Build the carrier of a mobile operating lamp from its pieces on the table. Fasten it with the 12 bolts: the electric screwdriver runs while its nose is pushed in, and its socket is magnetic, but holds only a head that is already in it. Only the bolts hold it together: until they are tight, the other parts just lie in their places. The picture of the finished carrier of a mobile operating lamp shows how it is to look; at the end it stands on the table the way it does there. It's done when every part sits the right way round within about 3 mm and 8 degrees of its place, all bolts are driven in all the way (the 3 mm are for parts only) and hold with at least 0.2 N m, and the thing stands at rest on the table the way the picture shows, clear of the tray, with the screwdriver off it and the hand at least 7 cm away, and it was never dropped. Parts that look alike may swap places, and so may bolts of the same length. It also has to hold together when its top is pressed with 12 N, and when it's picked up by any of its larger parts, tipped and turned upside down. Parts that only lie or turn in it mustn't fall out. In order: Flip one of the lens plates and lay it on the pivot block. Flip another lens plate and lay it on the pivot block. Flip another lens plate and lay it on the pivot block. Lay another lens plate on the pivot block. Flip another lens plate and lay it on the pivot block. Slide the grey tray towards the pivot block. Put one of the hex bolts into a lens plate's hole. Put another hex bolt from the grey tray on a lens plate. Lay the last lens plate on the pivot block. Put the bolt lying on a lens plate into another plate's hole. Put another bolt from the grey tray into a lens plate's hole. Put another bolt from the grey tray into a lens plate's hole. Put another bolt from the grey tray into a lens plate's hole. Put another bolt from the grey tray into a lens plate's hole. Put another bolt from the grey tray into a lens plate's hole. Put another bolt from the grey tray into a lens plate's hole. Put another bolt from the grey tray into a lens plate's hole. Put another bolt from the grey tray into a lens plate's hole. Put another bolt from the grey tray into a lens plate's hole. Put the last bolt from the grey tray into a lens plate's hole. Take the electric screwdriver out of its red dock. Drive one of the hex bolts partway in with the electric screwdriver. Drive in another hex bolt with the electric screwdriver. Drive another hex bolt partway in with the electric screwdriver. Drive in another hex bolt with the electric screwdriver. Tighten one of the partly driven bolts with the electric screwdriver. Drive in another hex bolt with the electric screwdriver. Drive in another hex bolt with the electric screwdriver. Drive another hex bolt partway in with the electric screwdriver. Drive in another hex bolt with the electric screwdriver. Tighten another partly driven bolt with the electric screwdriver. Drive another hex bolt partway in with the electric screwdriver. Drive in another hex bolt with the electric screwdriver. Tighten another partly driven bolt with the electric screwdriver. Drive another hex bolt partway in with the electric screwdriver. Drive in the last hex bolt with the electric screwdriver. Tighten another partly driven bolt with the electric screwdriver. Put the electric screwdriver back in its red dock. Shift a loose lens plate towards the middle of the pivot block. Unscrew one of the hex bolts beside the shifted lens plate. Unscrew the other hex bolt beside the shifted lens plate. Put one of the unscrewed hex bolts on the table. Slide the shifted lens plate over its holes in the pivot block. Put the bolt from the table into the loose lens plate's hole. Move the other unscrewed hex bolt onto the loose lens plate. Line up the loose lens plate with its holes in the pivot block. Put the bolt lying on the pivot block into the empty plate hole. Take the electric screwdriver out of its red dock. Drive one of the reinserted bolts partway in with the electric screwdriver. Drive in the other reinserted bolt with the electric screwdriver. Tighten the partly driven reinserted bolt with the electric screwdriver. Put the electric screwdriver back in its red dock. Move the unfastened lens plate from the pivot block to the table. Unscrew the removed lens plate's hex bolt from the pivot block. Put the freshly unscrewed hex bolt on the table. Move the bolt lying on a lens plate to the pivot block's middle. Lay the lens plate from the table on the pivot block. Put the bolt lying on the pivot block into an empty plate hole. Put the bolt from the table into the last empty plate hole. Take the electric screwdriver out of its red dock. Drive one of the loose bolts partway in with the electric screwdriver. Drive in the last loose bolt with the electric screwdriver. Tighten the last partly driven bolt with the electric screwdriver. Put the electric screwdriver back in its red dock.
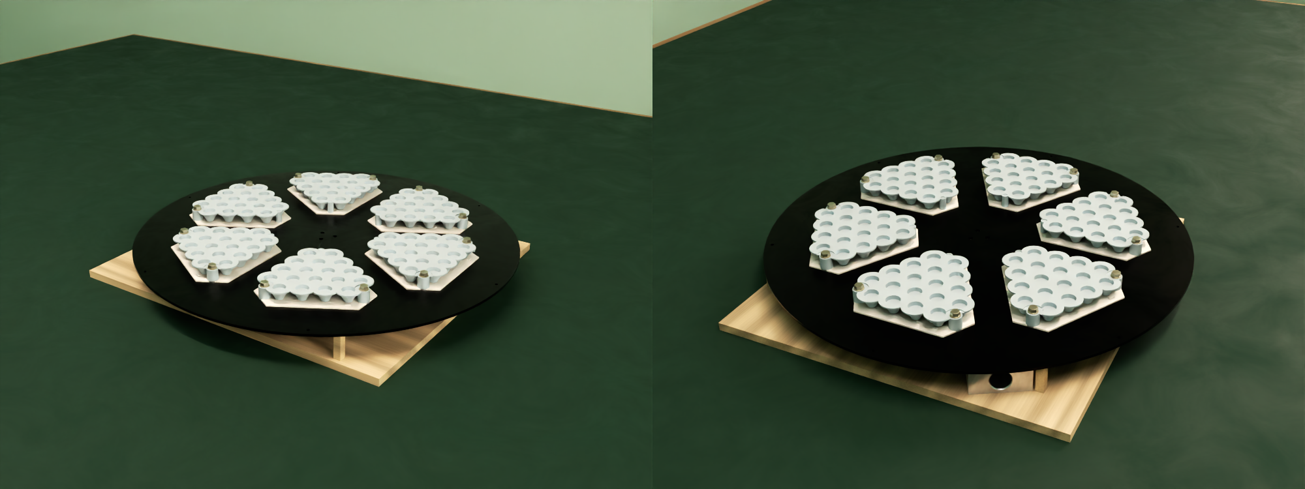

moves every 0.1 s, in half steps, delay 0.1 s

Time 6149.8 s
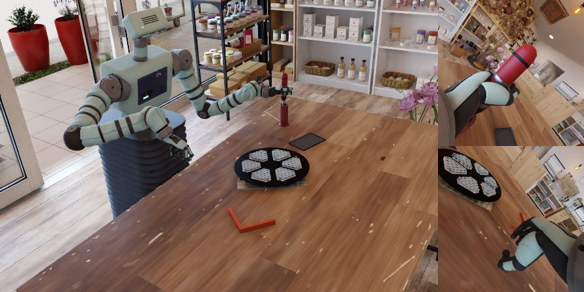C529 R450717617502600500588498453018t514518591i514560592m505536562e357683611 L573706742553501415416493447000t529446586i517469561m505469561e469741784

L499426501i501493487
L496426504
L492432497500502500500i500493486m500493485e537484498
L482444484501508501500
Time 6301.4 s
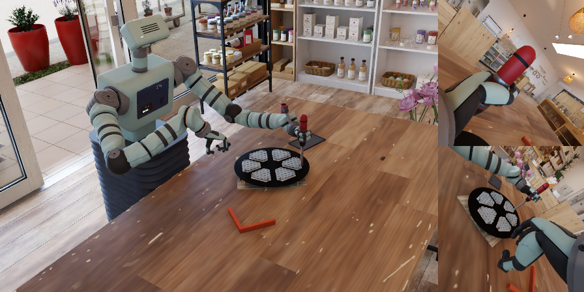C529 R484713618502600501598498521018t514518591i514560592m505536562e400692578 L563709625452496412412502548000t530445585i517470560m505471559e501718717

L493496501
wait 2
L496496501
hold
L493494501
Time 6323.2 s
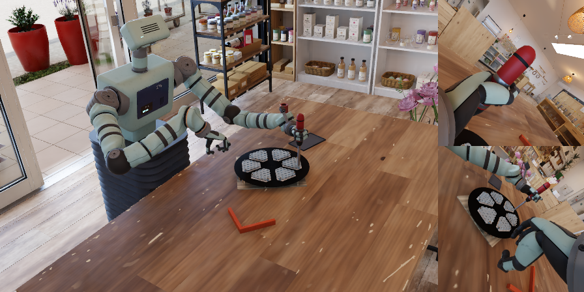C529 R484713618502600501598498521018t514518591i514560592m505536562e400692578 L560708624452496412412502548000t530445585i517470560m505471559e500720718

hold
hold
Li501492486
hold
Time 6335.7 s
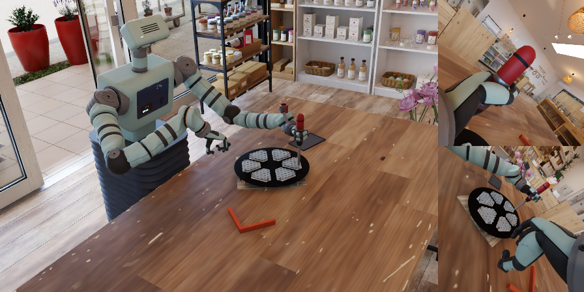C529 R484713618502600501598498521018t514518591i514560592m505536562e400692578 L560708624452496412412502548000t530445585i516470560m505471559e500720718

L499494501
hold
L500496503
hold
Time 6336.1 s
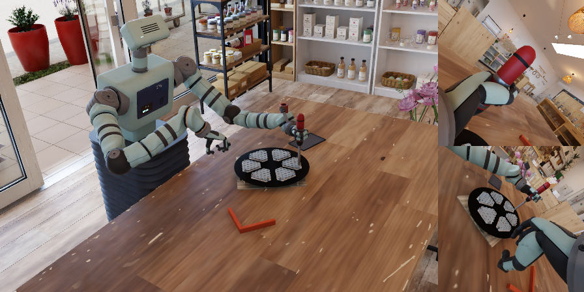C529 R484713618502600501598498521018t514518591i514560592m505536562e400692578 L560708624452496412412502548000t530445585i516470560m505471559e500719718

L499494501
Lt498497499
hold
hold
hold
Lt499497498
Li502492486
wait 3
Lm499491489
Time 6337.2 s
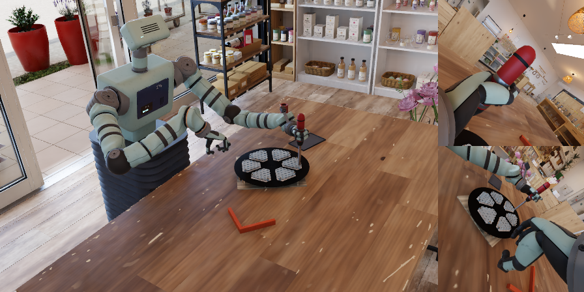C529 R484713618502600501598498521018t514518591i514560592m505536562e400692578 L561708624452496412412502548000t530445586i517470560m505471559e500719718

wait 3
Lm500491488
hold
Lt498497498m501491488
hold
hold
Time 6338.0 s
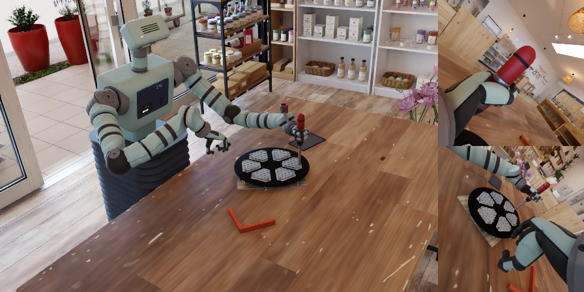C529 R484713618502600501598498521018t514518591i514560592m505536562e400692578 L561708624452496412412502548000t530445585i517470560m504471559e500719718

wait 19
Lm500491488
hold
hold
hold
hold
hold
hold
hold
hold
Lt499498499
hold
hold
hold
hold
hold
hold
hold
L496496501t498497499
hold
L496496501
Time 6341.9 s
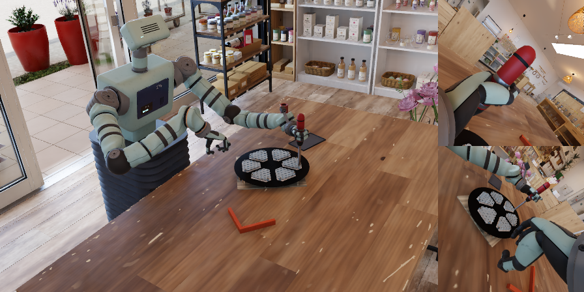C529 R484713618502600501598498521018t514518591i514560592m505536562e400692578 L561708624452496412412502548000t530446586i517470560m505471559e500719718

L496496501
hold
hold
L496498501t499496498
hold
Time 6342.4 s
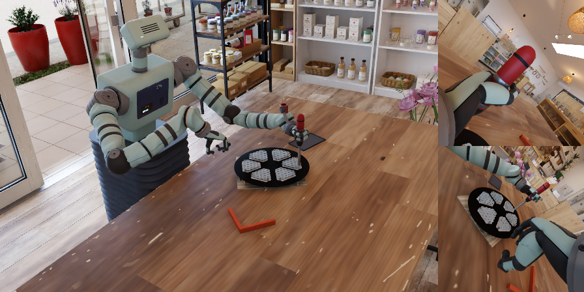C529 R484713618502600501598498521018t514518591i514560592m505536562e400692578 L560709624452496412412502548000t530446586i517470560m505471559e500720718

L499498501
Lt498496497
hold
Lm499491488
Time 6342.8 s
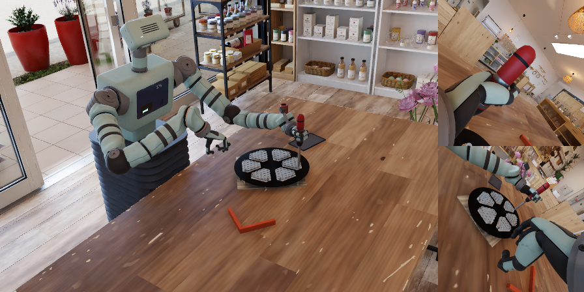C529 R484713618502600501598498521018t514518591i514560592m505536562e400692579 L560709624452497412412502548000t530445585i517470560m505471559e500719718

hold
hold
Li501492487
hold
hold
Lm500491488
hold
Lt498497498
Lm501491488
hold
Lt499498499
hold
Li502492487
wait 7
Lm499492488
hold
hold
hold
Lt498497499
hold
hold
Lm500491488
hold
hold
Li501492486
hold
Lm501491488
Lt499496498
hold
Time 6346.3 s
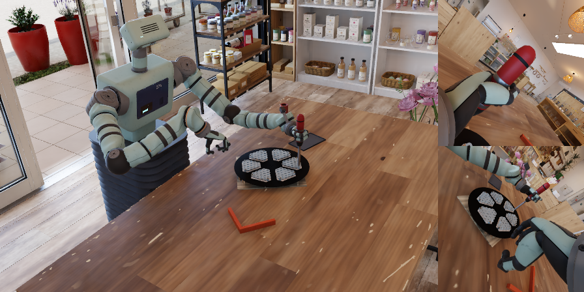C529 R484713618502600501598498521018t514518591i514560592m505536562e400692579 L560709624452497412412502548000t530445585i517470560m504471559e500719718

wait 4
Lm500491488
hold
Lt498496497
hold
hold
Lt498497498m499491488
hold
Li502492486
hold
hold
hold
Lm500491488
hold
L500496503
hold
L497496503
Lm501491488
hold
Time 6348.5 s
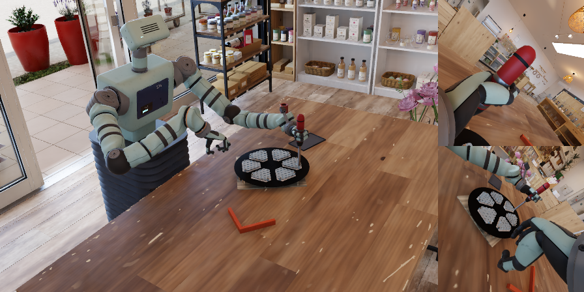C529 R484713618502600501598498521018t514518591i514560592m505536562e400692579 L560709624452497412412502548000t530445585i517470560m504471559e500720718

hold
hold
L499496501
hold
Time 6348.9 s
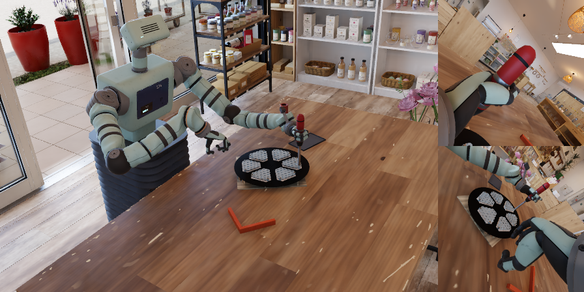C529 R484713618502600501598498521018t514518591i514560592m505536562e400692578 L560709624452497412412502548000t530445585i517470560m505471559e500719718

hold
Lm500491488
hold
hold
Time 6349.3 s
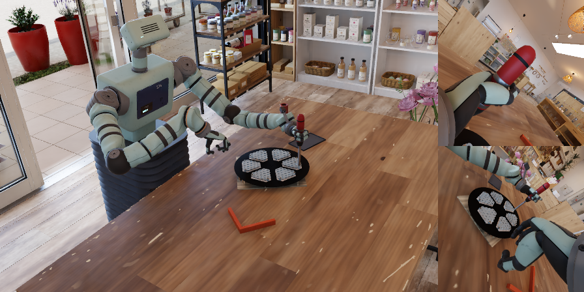C529 R484713618502600501598498521018t514518591i514560592m505536562e400692578 L560709624452497412412502548000t530445585i517470560m505471559e500719718

hold
hold
hold
hold
hold
Lt499498499
Lm499491488
hold
hold
hold
hold
hold
Lm500491488
Lt498497498
hold
Li501492487m501491488
hold
hold
hold
Lt499497499
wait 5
Li502492487
hold
hold
Lm500491489
Lt498496498
hold
hold
hold
Lm499491488
hold
hold
Lt498496497
hold
Lm500491488
hold
hold
hold
Lm501491488
hold
Li501492486
Lt499497499
hold
hold
hold
L497496500t498497498
hold
hold
L496498501m500491488
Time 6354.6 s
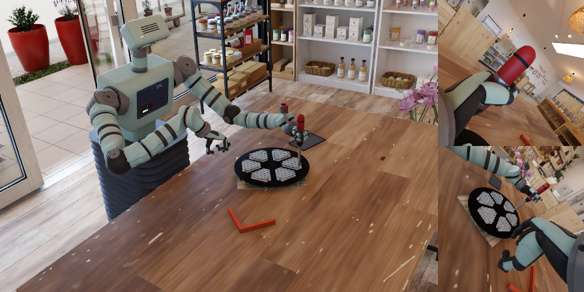C529 R484713618502600501598498521018t514518591i514560592m505536562e400692578 L560709624452497412412502548000t530445586i516470560m505471559e500719718

hold
Li502492486
hold
L499498501
hold
hold
hold
hold
Lm499491488
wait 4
Lm500491488
hold
Lm501491488
hold
hold
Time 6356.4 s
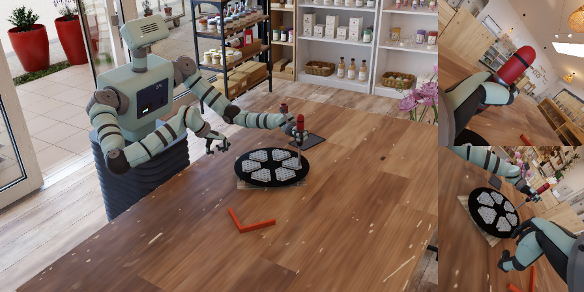C529 R484713618502600501598498521018t514518591i514560592m505536562e400692579 L560709624452497412412502548000t530445586i516470560m505471559e500719718

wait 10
Lm500491488
hold
Lt499497498
hold
hold
hold
Lm499491488
hold
hold
hold
hold
Lt498497498m500491488
hold
hold
hold
Lm501491488
hold
hold
hold
Li501492486
hold
hold
Lt498497499
hold
Lm500491488
hold
hold
hold
hold
L497496503
L499494504
L499494501
Lm499491488
L497492500
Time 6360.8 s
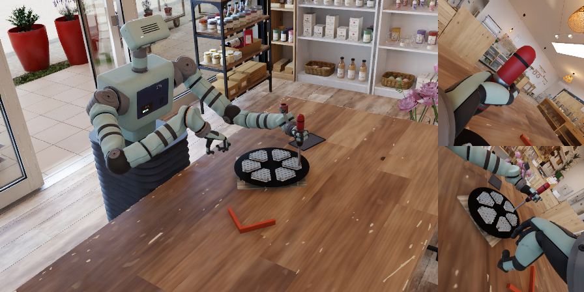C529 R484713618502600501598498521018t514518591i514560592m505536562e400692578 L560709624452497412412502548000t530445586i516470560m505471559e500719718

hold
hold
L496496501
Lm501491488
L499498501i502492486
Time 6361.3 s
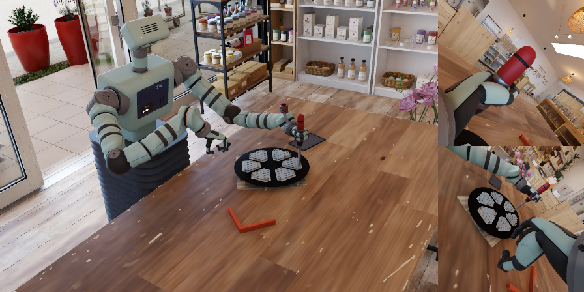C529 R484713618502600501598498521018t514518591i514560592m505536562e400692578 L560709624452496412412502548000t530445586i516470560m504471559e500719718

L499498501
L496498501
hold
hold
